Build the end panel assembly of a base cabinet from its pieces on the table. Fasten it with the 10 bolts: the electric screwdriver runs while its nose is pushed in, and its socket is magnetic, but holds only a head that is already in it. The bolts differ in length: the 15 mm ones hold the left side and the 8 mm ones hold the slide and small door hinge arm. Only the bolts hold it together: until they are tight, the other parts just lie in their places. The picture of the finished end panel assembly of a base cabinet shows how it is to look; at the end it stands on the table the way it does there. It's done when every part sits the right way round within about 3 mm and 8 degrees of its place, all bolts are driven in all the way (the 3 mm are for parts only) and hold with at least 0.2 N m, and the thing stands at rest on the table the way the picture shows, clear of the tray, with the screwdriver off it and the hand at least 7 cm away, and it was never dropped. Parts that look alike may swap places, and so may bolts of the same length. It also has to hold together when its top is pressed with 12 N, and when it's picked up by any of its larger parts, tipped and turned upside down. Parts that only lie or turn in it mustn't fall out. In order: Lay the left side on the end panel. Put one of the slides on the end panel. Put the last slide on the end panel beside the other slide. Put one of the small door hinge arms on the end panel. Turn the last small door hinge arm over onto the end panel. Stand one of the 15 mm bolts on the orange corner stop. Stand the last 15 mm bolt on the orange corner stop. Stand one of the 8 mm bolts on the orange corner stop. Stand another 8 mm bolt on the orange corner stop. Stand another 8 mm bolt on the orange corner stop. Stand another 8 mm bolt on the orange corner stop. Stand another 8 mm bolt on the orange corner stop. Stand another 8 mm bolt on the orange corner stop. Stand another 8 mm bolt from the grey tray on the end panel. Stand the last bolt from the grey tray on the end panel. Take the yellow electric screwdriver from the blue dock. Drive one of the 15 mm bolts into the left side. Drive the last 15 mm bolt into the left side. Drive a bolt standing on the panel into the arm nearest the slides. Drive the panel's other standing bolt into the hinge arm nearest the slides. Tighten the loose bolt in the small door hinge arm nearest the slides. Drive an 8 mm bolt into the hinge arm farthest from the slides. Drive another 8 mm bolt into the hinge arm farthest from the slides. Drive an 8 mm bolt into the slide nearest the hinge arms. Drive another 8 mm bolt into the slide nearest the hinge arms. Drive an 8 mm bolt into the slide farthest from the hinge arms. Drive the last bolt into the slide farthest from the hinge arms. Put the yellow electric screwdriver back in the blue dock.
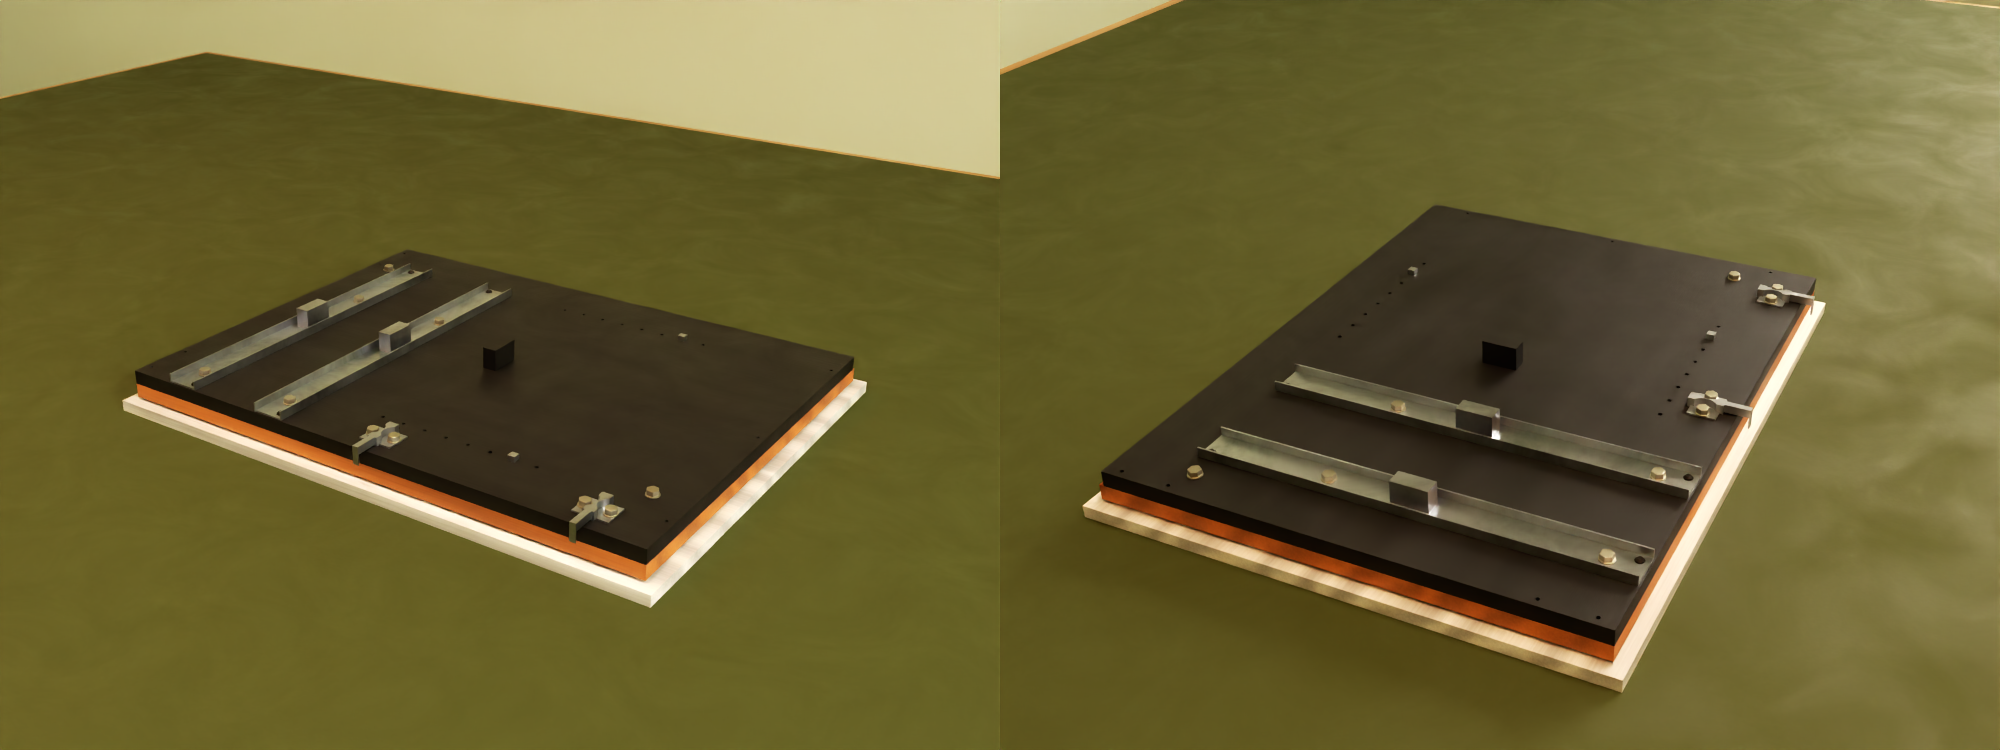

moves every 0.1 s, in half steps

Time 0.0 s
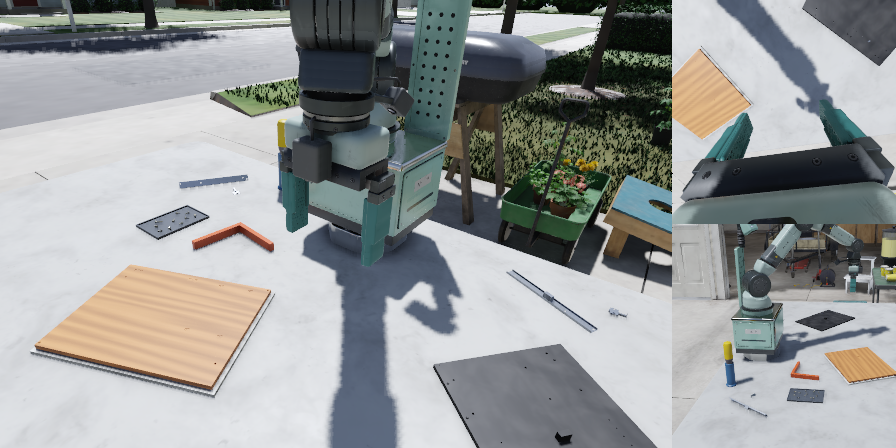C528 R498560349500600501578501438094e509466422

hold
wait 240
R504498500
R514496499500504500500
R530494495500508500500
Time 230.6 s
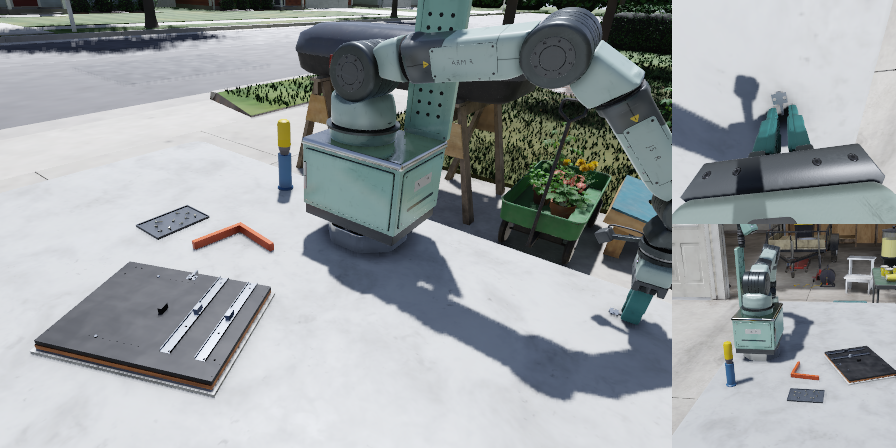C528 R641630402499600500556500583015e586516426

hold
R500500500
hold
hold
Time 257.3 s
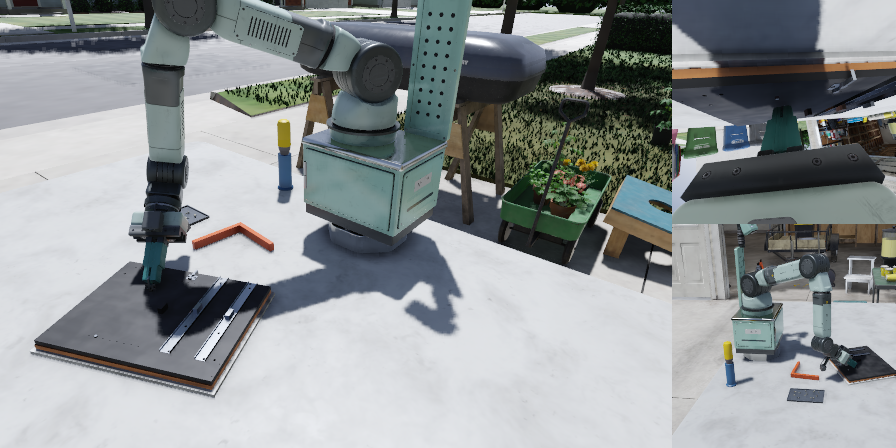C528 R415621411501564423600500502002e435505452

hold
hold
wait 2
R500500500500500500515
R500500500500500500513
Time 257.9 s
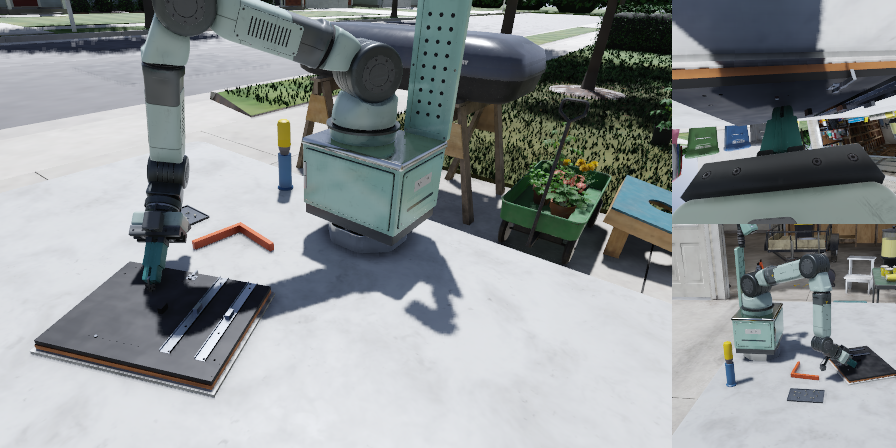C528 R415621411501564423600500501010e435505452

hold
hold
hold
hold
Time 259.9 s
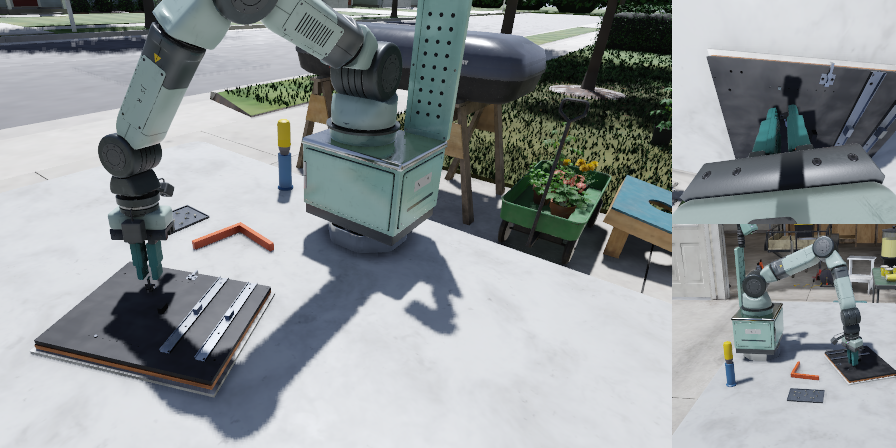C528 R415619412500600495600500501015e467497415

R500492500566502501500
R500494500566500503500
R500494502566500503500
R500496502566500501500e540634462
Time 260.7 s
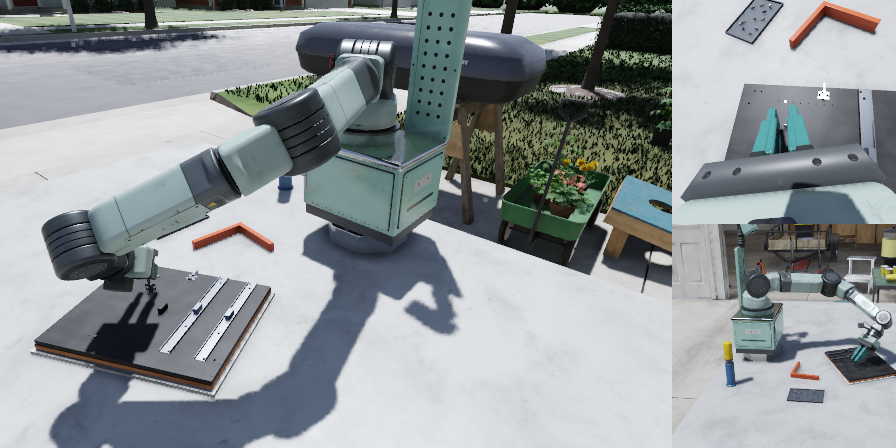C528 R414616411498569572600501502015e486545396

R502502502518500499500
hold
hold
R500500500
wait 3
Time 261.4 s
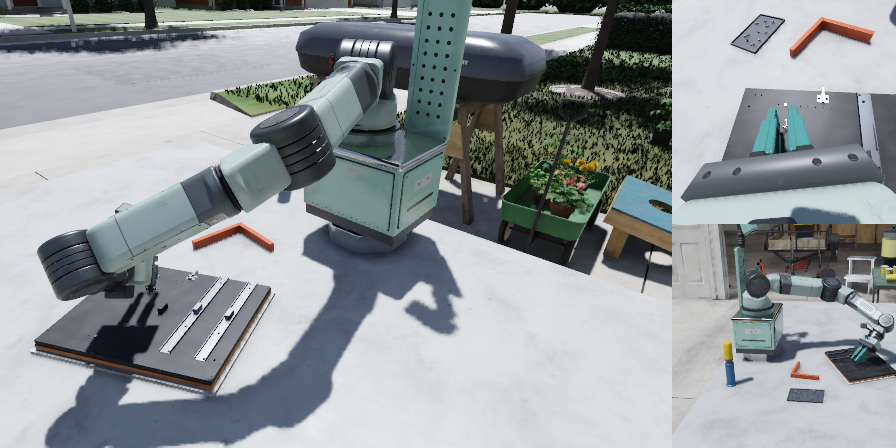C528 R414616411498561579600501502015e484550397

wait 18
R502500498
R502500498498498500500
R502500498
R504500498500498500485
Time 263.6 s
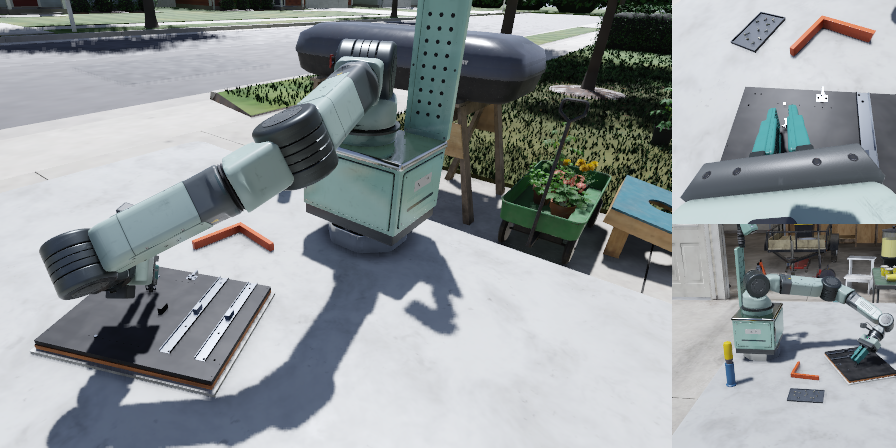C528 R415616411497562579600501503015e485549397

R502500498500498500500
hold
R500500500
hold
hold
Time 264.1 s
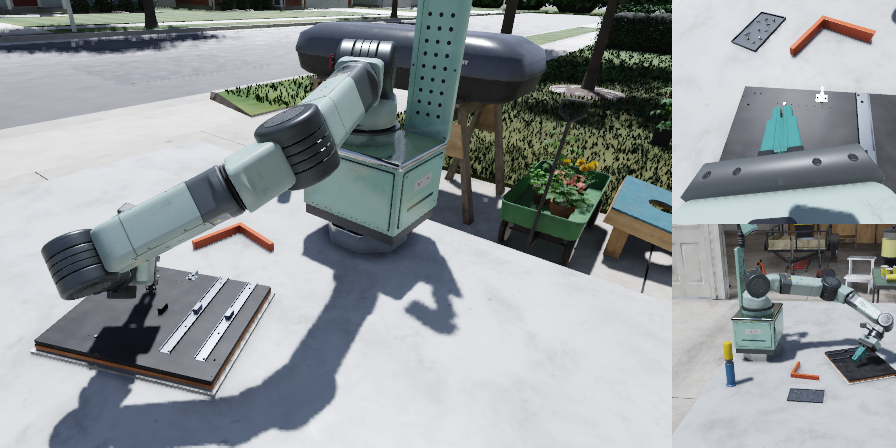C528 R415616411497562579600501504002e486549396

hold
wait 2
Re508520500
hold
hold
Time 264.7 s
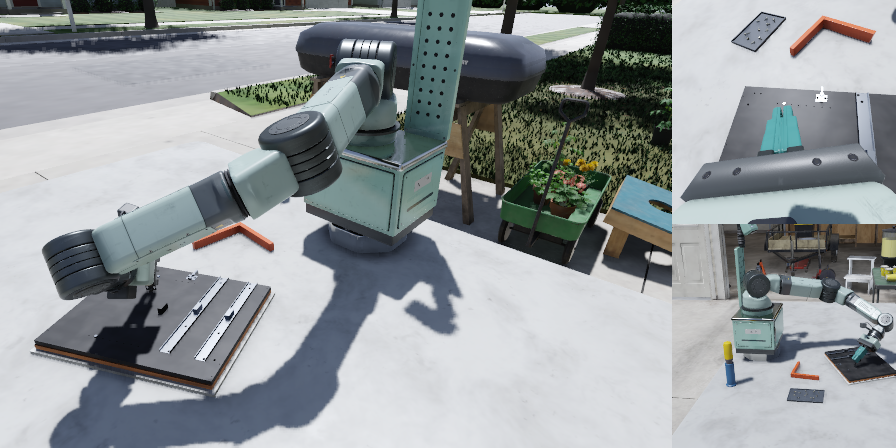C528 R415616411497562579600501504002e487552396

hold
R500498500
R500492502
R500486502498502500500
R500480500492504498500
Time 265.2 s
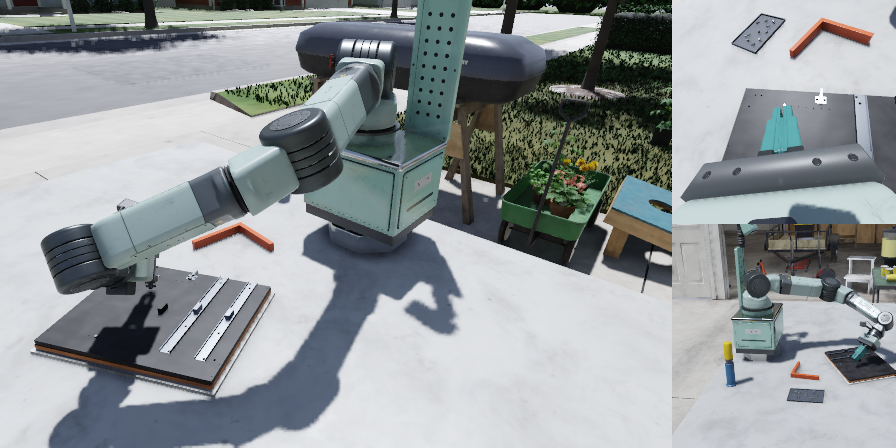C528 R415615411497562578600501503002e487550396

R498478504482508495500
R496480508472516493500
R493486512460522490500
R493490514448528490500
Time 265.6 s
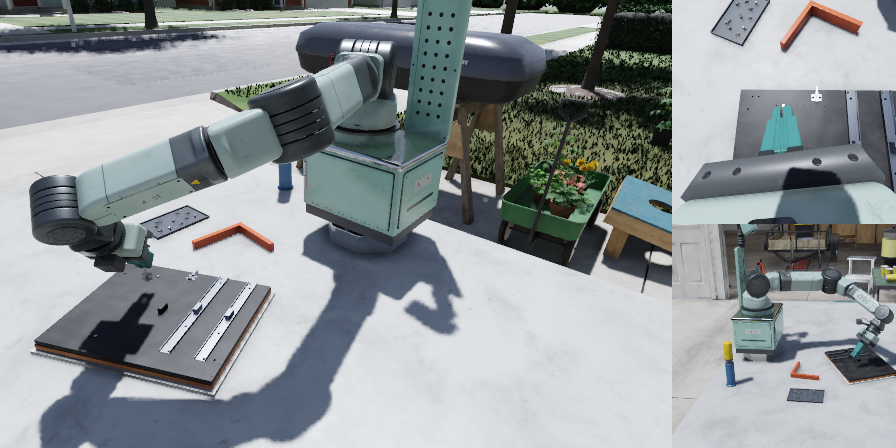C528 R414610413511580559599494490002e484539396

R493494516442532489500
R493494518440532491500
R493496520440532495500
R491498522440532499500
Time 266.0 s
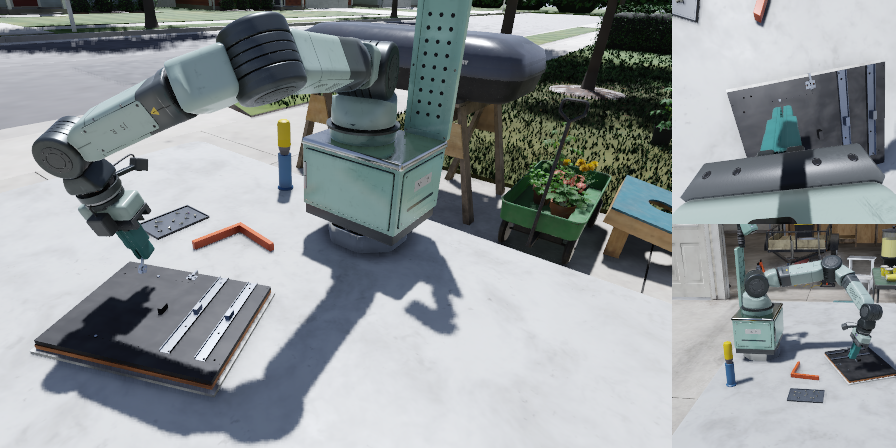C528 R413610417525596515594480473002e474521402

R489500522442530503500
R485502523442528507500
R485506525443524514500
R485510529445522522500
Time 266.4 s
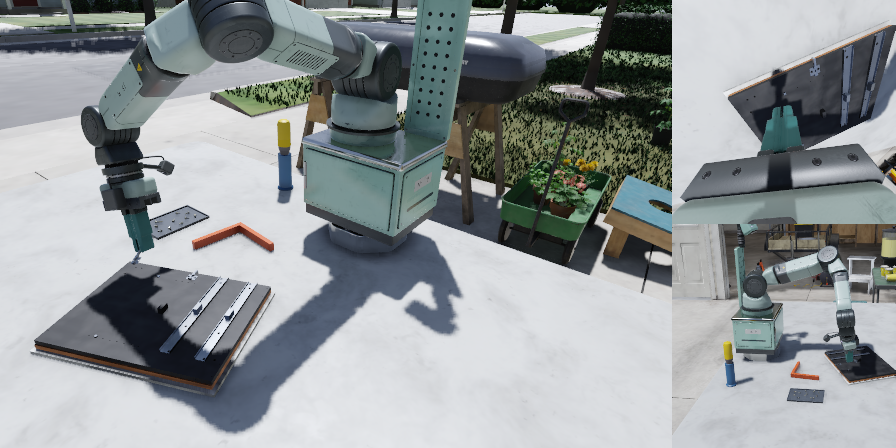C528 R410611422515594468590473464002e462508413

R485514531453514530500e454478550
R482518535460504534500
R480522537470498537500
R480524535480492535500
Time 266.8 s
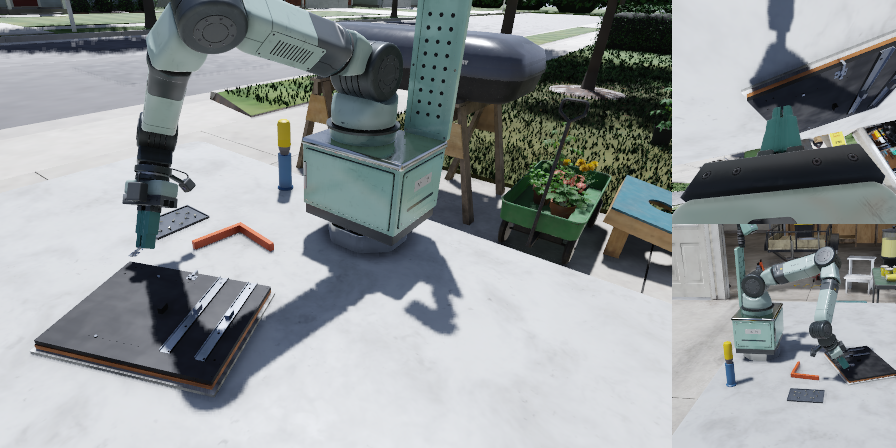C528 R406615430492583445594487468002e452506424

R487526529489488530500
R491524520495488522500
R495524512497492514500
R498524506e492528498
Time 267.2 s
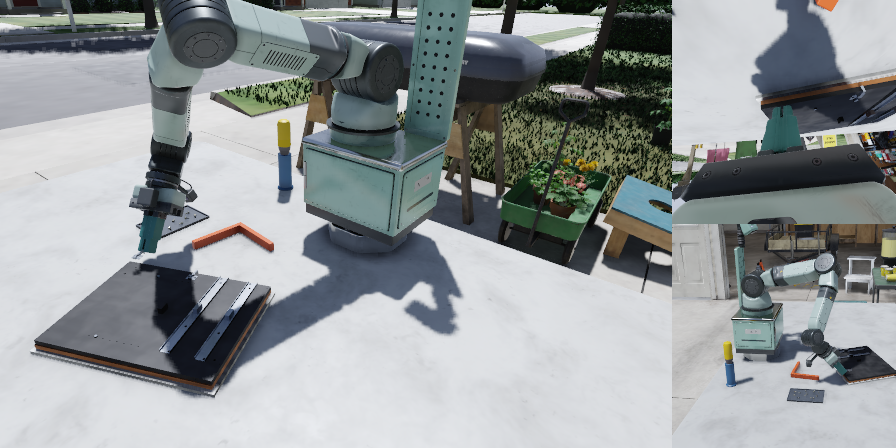C528 R404620434485579440597499475002e447512427

R500524504
R500520500
R498516500
R500512498
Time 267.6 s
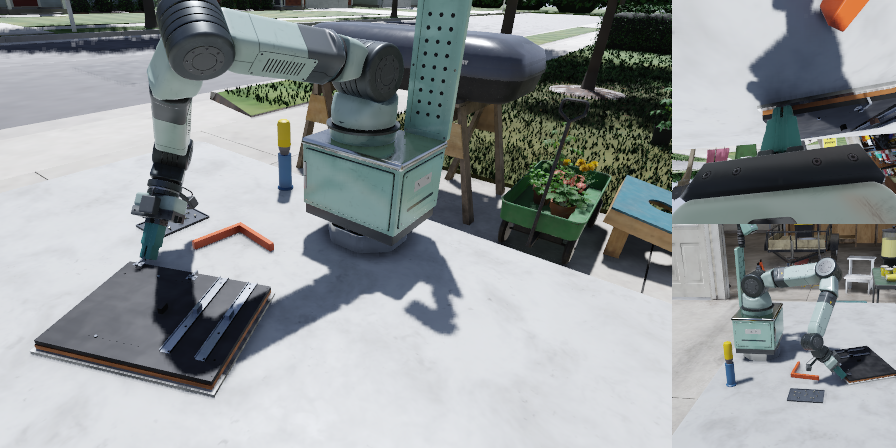C528 R404625434485579440597499475002e445516427

R500508498
hold
hold
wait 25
R498502502500498502500
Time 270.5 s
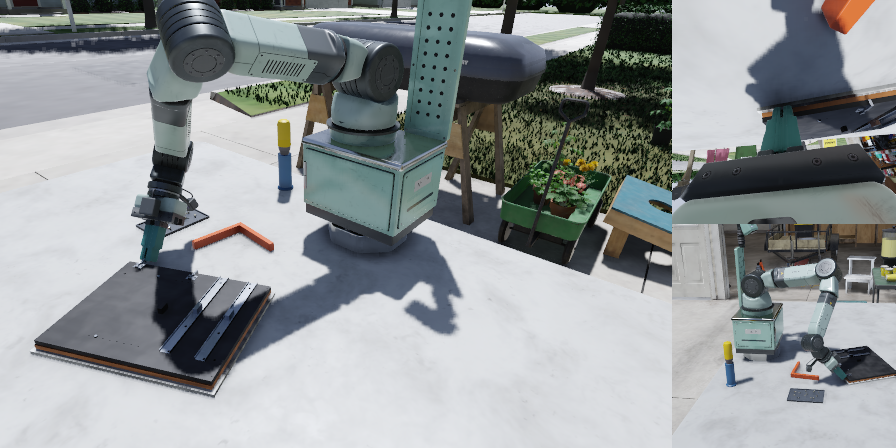C528 R404625434485579440597499475002e445517427

R496504504
R496506502
hold
R500504500
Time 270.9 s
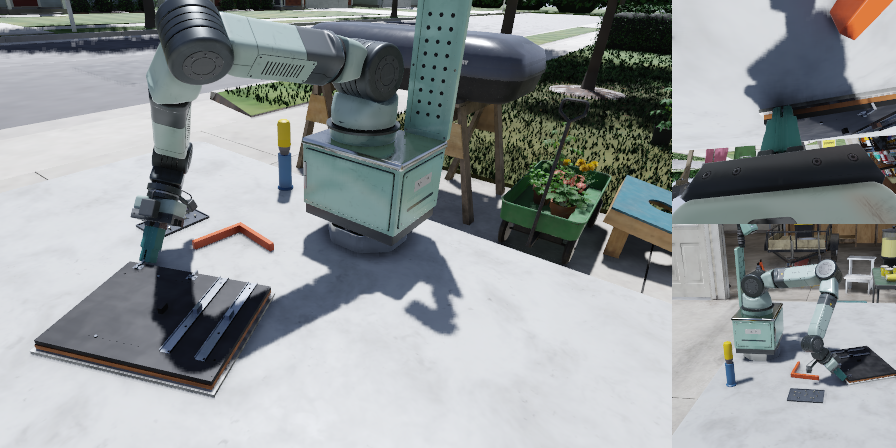C528 R404626434485579440597500476002e445518427

hold
R500502502
R500502500
R500504500
R500500500
